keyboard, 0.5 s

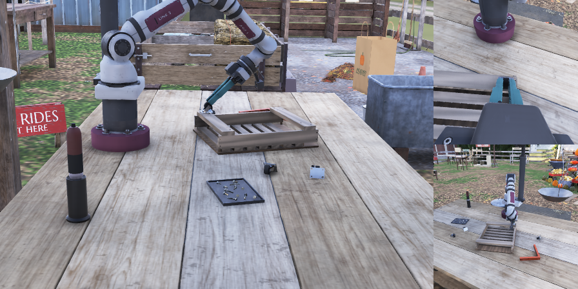R -10 370 1757, -70 67 -24, -31 1 95, 10. Camera 475, 1 28 96, 100 -2 0

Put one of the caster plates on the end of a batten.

> f2 x4
